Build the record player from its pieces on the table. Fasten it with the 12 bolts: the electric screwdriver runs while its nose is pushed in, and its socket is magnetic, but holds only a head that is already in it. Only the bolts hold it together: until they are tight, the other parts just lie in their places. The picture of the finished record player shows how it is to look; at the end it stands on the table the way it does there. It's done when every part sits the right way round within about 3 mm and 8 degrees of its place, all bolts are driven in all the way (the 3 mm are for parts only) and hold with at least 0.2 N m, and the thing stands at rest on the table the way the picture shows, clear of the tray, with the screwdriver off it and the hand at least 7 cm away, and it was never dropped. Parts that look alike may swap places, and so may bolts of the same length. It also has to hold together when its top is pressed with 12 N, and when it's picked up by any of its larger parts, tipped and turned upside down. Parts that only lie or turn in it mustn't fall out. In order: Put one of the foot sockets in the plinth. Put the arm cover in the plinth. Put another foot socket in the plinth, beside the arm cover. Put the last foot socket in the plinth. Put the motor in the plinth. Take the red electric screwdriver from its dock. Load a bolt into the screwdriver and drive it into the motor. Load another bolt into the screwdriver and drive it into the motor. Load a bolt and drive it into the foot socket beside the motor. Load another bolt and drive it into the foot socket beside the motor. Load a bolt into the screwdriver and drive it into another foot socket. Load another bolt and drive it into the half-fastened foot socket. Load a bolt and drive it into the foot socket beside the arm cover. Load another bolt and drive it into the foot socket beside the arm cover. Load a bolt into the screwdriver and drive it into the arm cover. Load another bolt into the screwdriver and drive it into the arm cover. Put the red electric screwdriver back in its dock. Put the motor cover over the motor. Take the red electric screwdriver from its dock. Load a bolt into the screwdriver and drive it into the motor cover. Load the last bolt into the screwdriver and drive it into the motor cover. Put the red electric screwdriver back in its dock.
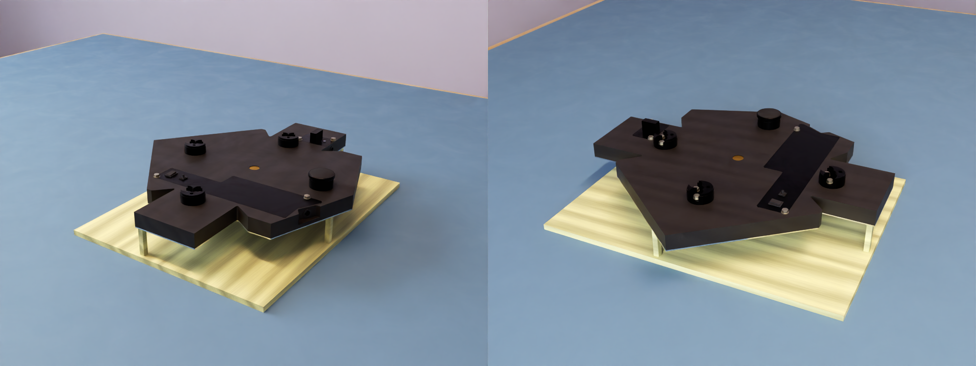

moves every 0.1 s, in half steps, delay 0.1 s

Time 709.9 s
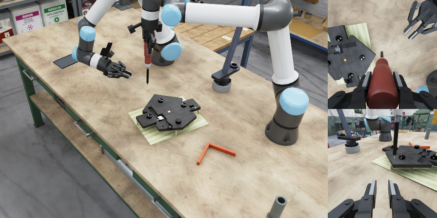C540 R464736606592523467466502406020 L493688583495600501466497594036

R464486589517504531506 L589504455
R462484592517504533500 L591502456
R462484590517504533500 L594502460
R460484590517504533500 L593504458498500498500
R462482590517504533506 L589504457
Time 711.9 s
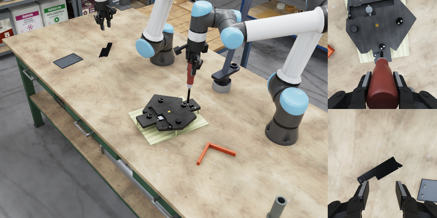C540 R424719702507600496442501419045 L540699561495600500466498594036

R487494527506502511500
R493498514506500507500
hold
hold
hold
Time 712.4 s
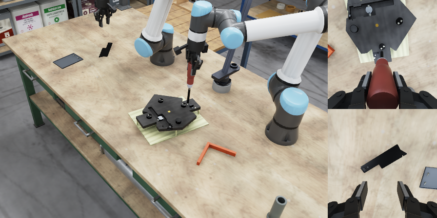C540 R421718708499600500441500419050 L540699561495600500466498594036

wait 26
L500500500
hold
L500502500
hold
L500502500
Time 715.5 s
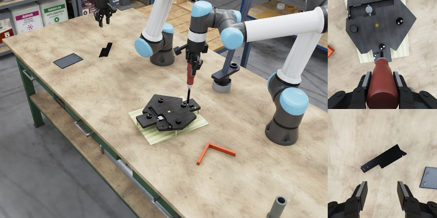C540 R421718708499600501441500419050 L540699561495600500466498594036

L500502500
L498502500
L498502500
hold
hold
